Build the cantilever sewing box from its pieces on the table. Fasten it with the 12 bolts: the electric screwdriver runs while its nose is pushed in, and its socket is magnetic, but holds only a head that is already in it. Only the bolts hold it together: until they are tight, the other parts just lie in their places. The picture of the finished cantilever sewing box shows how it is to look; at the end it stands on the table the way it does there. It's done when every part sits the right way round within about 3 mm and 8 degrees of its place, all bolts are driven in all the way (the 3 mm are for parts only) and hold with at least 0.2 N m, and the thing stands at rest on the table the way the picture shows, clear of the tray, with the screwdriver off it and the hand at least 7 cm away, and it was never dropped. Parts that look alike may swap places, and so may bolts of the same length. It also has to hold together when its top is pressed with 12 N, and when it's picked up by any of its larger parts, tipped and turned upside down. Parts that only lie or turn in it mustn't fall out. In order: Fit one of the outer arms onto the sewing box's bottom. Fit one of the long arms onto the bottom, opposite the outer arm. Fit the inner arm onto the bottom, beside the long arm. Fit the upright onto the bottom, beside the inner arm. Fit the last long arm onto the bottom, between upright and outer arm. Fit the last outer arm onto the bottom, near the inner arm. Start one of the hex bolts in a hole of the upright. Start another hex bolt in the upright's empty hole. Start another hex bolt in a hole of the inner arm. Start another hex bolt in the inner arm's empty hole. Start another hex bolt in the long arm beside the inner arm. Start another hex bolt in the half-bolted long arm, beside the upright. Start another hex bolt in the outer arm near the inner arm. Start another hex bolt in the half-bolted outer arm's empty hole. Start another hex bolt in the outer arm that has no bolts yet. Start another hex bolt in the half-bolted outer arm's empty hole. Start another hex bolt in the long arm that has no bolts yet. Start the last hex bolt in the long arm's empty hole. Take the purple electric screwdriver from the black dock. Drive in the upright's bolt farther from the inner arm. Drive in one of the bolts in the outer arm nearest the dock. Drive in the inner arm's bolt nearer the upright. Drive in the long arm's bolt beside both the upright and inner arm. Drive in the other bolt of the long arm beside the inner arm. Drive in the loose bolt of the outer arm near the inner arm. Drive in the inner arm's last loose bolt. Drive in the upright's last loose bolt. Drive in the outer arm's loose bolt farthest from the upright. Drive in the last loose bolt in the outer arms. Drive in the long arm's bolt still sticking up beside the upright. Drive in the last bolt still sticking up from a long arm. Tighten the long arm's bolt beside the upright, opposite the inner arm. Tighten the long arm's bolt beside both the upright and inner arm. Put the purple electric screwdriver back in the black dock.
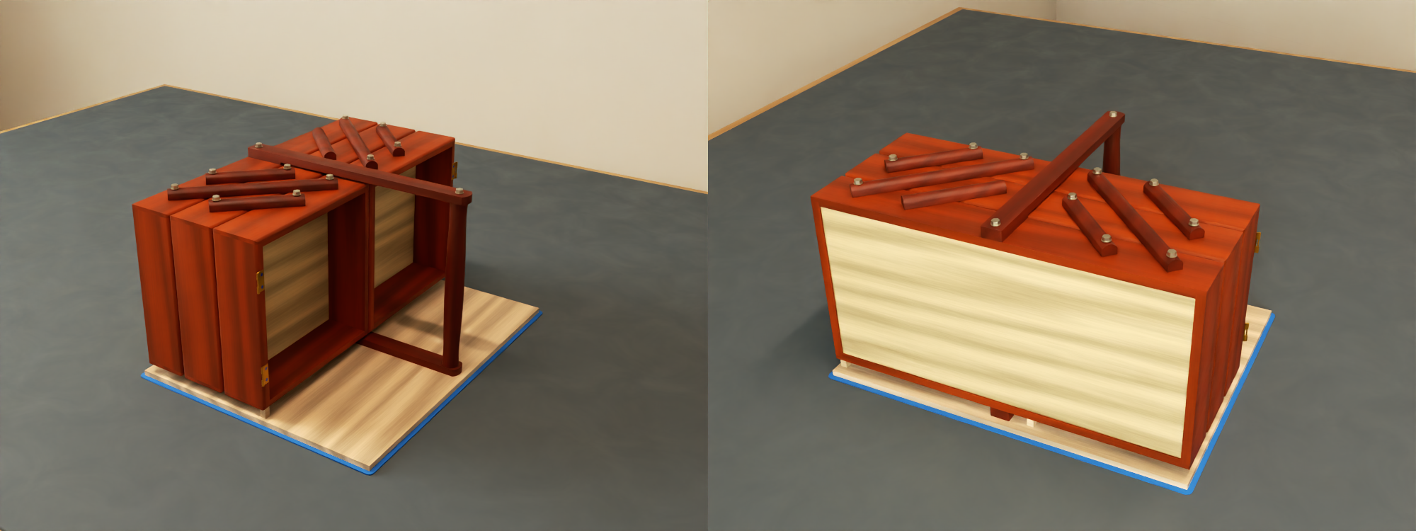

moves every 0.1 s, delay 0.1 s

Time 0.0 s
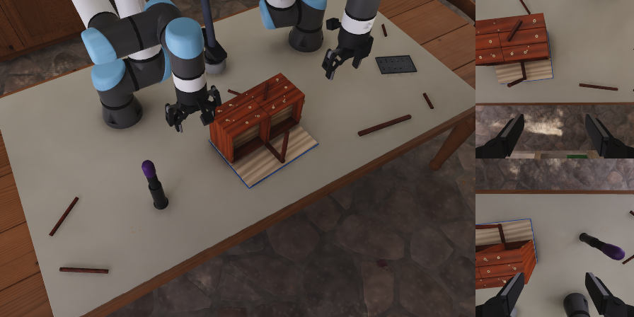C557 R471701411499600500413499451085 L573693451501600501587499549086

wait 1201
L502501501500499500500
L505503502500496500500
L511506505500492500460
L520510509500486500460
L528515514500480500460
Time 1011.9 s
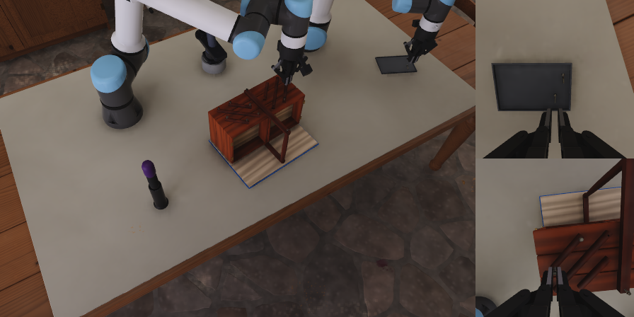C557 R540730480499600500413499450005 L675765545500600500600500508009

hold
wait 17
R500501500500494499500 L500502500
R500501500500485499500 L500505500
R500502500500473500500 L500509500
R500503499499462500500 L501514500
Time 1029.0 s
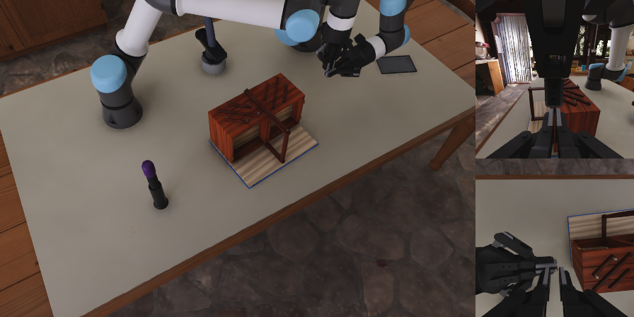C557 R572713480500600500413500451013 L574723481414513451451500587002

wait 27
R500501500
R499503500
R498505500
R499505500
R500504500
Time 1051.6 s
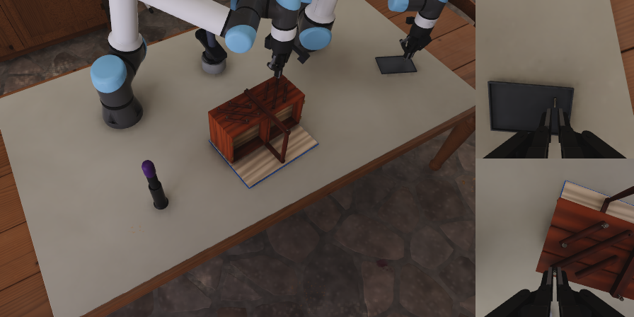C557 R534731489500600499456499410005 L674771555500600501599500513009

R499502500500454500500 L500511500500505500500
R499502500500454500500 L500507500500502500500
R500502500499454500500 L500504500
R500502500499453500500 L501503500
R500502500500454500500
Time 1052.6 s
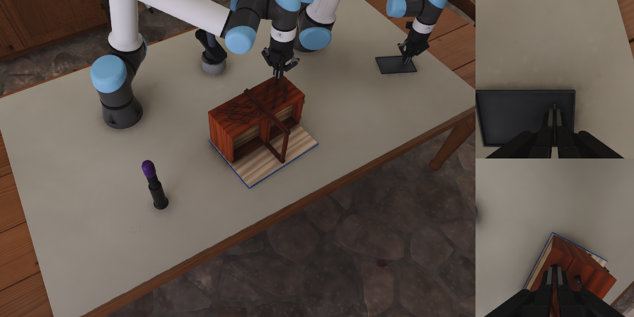C557 R534731489500600501598500480005 L675775555500600501600500508002

R500502500499454499500
R500502500499454499500
R500502500500455500500
R500502500500454500500
R500502500499454500500
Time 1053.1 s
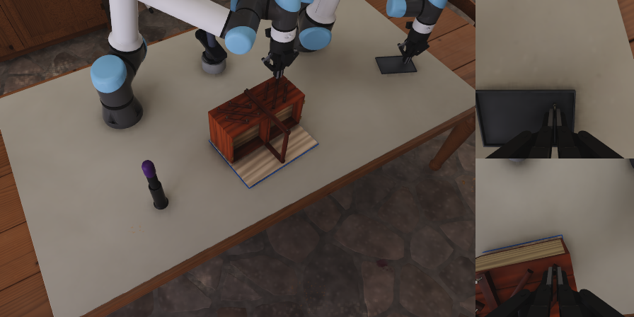C557 R534731489500600501584500555005 L675775555500600501600500508002

R500502500499455500500
R500502500500470500500
hold
R500502500500514500500
R500502500500535500500
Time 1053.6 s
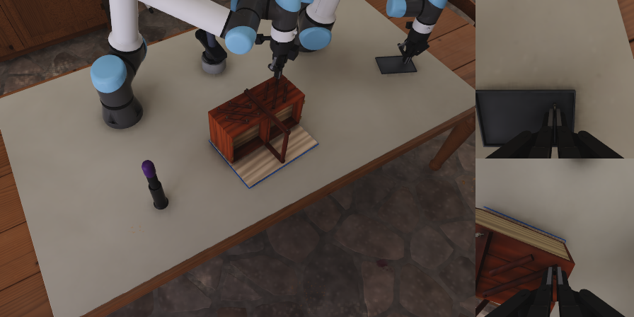C557 R534731489500600500559500581005 L675775555500600501600500508002

R500502500500545500500
R500502500501547500500
R500502500501547500500
R500502500500548500500
R500502500500548501500
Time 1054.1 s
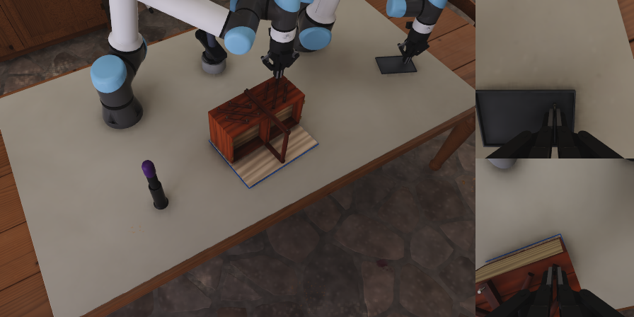C557 R534731489500600500600500500005 L675775555500600501600500508002

R500502500500549501500
R500502500501549500500
R500502500500548500500
R500502500500547500500
R500502500501548500500
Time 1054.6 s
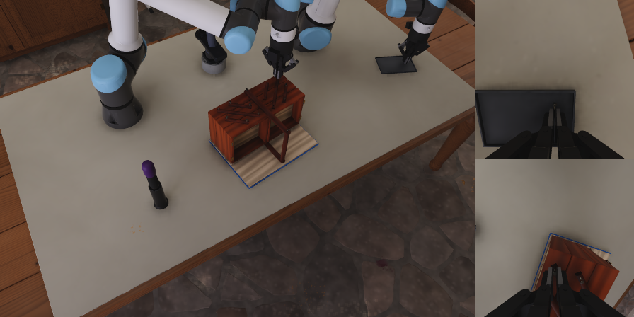C557 R534731489500600499570499429005 L675775555500600501600500508002

R500502500501548500500
R500502500501548501500
R500502500500548501500
R500502500500548500500
R500502500500548500500
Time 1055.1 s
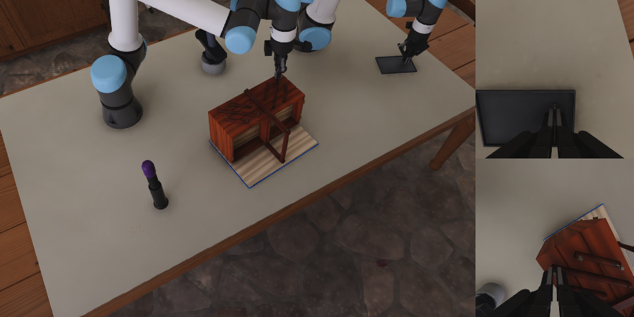C557 R534731489500600499489499401005 L675775555500600501600500508002

R500502500501547500500
R500502500501547500500
R500502500501548500500
R500502500500548500500
R500502500500549500500
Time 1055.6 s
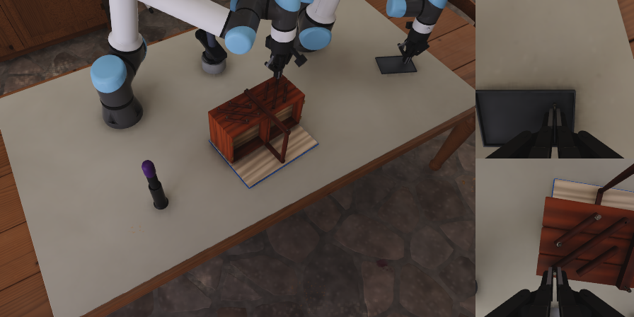C557 R533731489500600499412499452005 L675775555500600501600500508002

R500502500501548500500
R500502500501547500500
R500502500500547500500
R500502500500548501500
R500502500501549500500
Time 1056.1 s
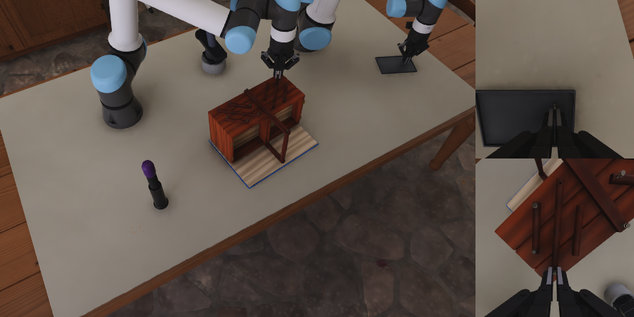C557 R533731489499600500407499536005 L675775555500600501600500508002

R500502500501548500500
R500502500500548500500
R500502500500548501500
R500502500500547500500
R500502500501547500500
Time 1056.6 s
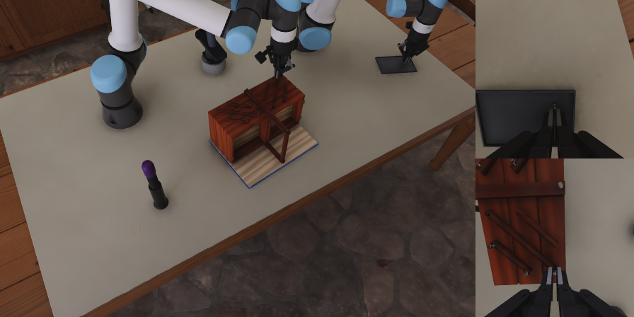C557 R533731489499600500460500591005 L675775555500600501600500508002

R500502500501541500500
R500502500500530500500
R500501500500518500500
R500500500
R500499500
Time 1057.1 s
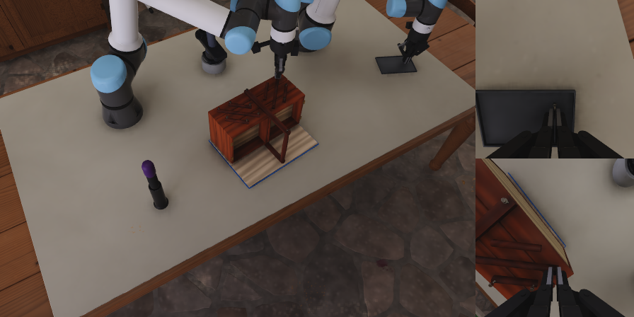C557 R533731489500600501505499600005 L675775555500600501600500508002

R500498500
hold
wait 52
R500498500500500500514
R500498500500500500507
hold
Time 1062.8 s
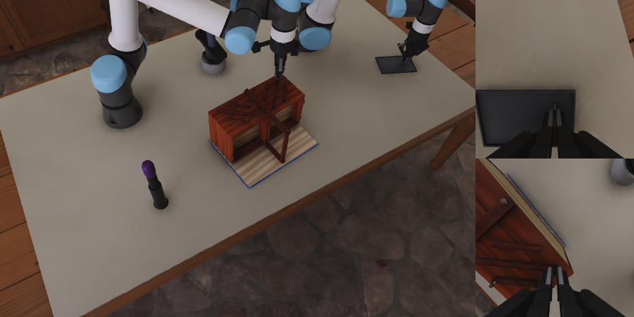C557 R534731489500600501505499600013 L675775555500600501600500508002

R500500500
hold
R500499500 L499498500
R500497500 L499496500
R500493500 L499490500
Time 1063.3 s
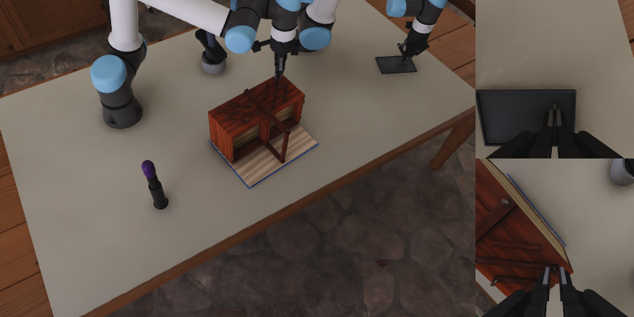C557 R534730489500600501505499600013 L674775555500600501600500508002

R501489500500498500500 L498484498500499501500
R505485499499492500500 L493478494502496504500
R509484497499485500500 L485476490503493507500
R515484496500476500500 L476477484505489510500
R520486495500467500500 L469479478507486514500
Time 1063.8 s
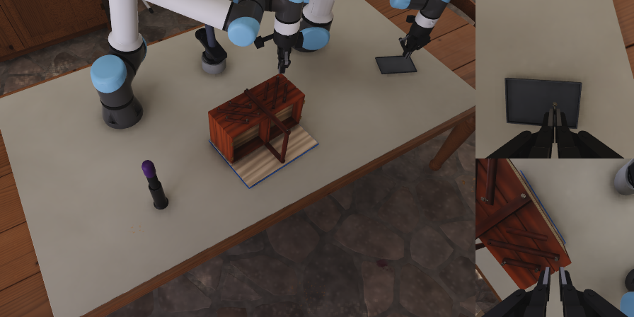C557 R539722488500600500477500597013 L666763549489599505597510521002

R524489495500460500500 L463481474509483517500
R527489494500457500500 L459483471509482519500
R528490493500456500500 L457484470508481519500
R528490492499455500500 L457484470508480520500
R528490493499454500500 L457483470509480520500
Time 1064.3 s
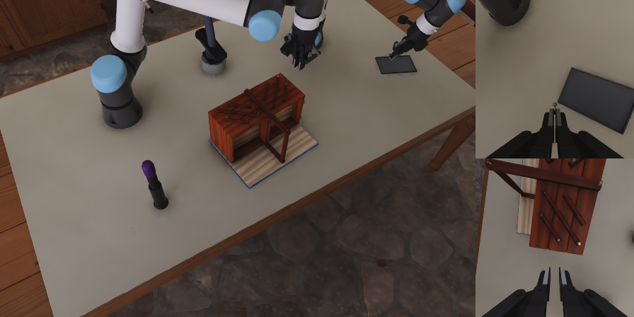C557 R552716485499600500417500556013 L646754536459590512580529552002

R528490494500455500500 L458483469509481520500
R528490494500455500500 L458482469509481519500
R528490493500455499500 L457482469509480519500
R525493494500459499500 L458481469508480520500
R521497495500466500500 L459482469508480520500
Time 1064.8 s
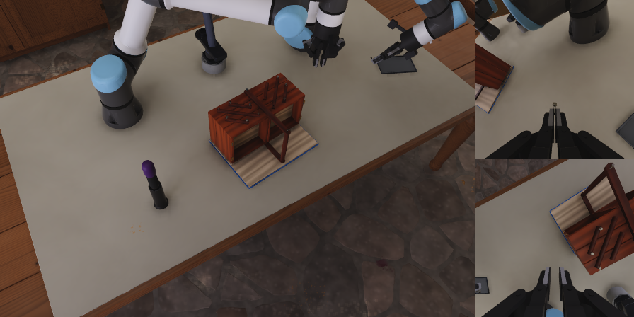C557 R568711481500600500404499471013 L621743518427568505541538583002

R516501497500474500500 L459482468509479520500
R510503498500483499500 L459482468509480519500
R505505499500491500500 L459482469508480519500
R502505499500497500500 L460482469508480519500
L460482468508479519500
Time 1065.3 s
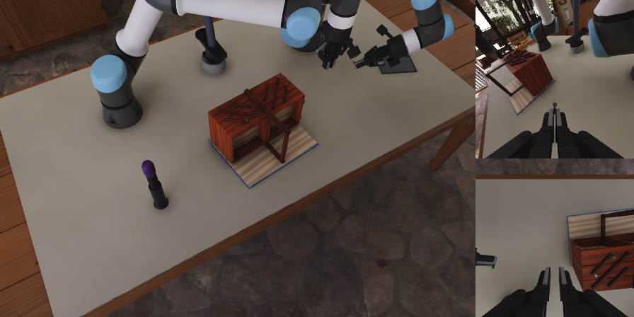C557 R571713480499600500413499451013 L599734501410541485497529596002

R500500500 L460483469509479519500
L461483469509480518500
L462483470508481518500
L466485473507482516500
L472487478506485513500
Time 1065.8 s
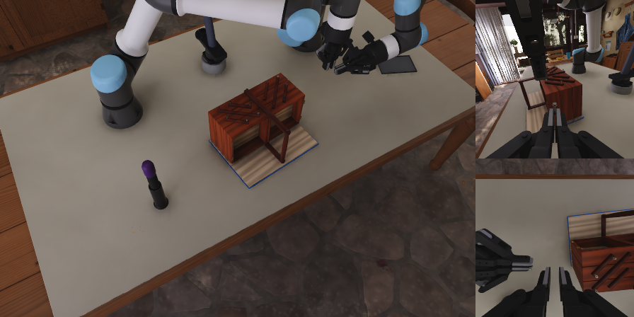C557 R571713480500600500413499451013 L579725485411518459460506591002

L481491484504489509500
L488494489503492506500
L494498495501496504500
hold
L500500500
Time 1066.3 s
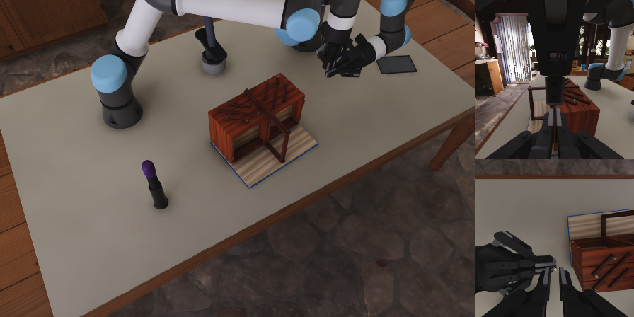C557 R571713480500600500413500451013 L574723481413513452451500587002

hold
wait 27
R500502500
R500503499
R500505499
R499506500
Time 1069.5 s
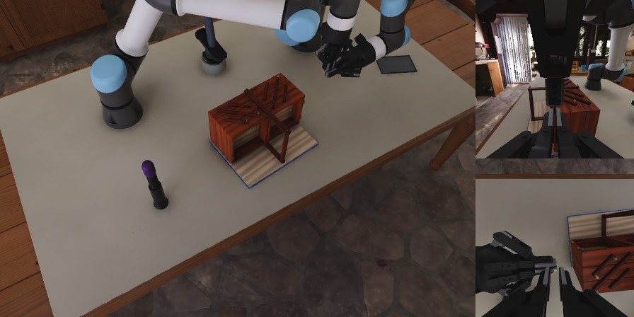C557 R572714480500600500413500451013 L574723481413513452451500587002

R499505501
R500503501
hold
R500501500
hold
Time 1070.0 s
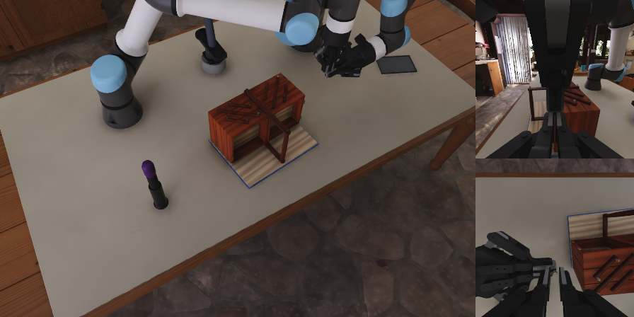C557 R571716480500600500413500451013 L574723481413513452451500587002

R500500500500500500487
hold
hold
hold
R500501500
hold
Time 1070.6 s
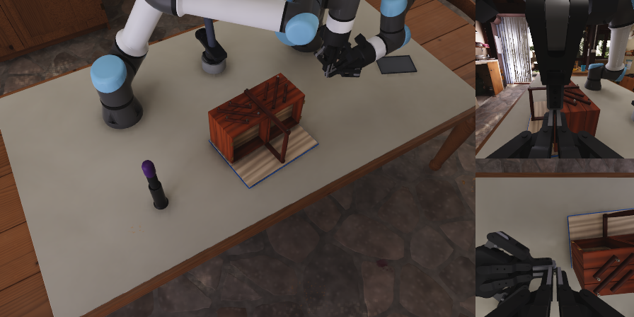C557 R571716480500600500413499451005 L574723481413513452451500587002

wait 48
L500499500500500500514
L500499500500500500508
L500500500
hold
hold
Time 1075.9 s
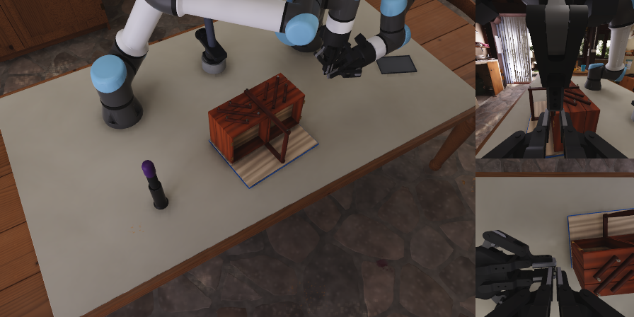C557 R571716480499600500413499451005 L574723481413513452451500587014

R499499499 L502500501
R498499499 L504499502
R493499496 L509498505501500499500
R488500493 L514497508501500498500
R480501489 L519496509503500495500
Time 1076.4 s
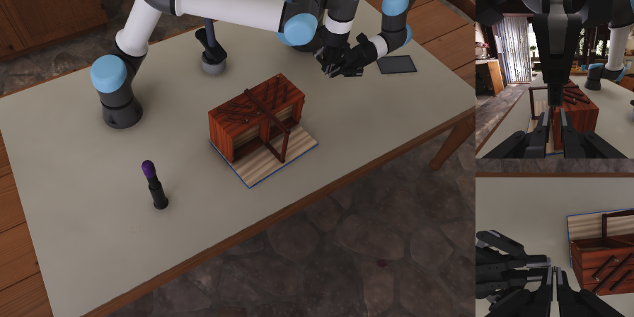C557 R568716478500600500413500451005 L578722484414514452451500587014

R472504485 L522494509505500492500
R465505481 L523491509507500487500
R459507478 L524490508510500482500
R457507477 L523489506512500479500
R456508477 L522488505513501477500
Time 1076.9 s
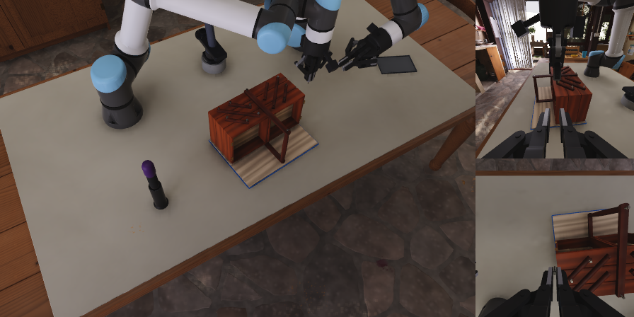C557 R549719468500600500413500451005 L590718488421543456451499587014

R458508478 L522487506514501476500
R461509480 L523487506514500476500
R468510483 L523487506514500475500
R477511487499500500500 L523487506513500475500
R486511492 L523486505513500475500
